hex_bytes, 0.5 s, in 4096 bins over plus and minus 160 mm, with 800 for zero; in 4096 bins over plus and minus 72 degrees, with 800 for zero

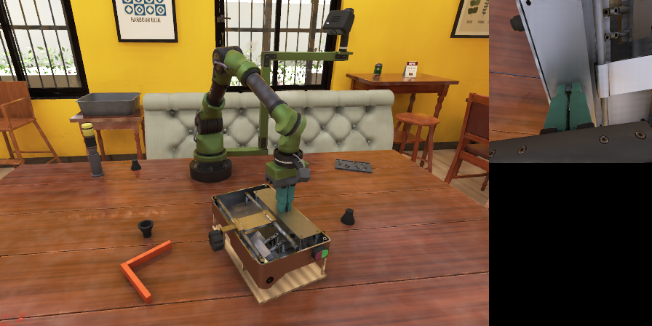R 106 412 639, 0 100 0, -90 0 -43, 7. Camera 535, 0 42 91, 100 -1 0

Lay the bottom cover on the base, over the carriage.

80280082E800800800B84
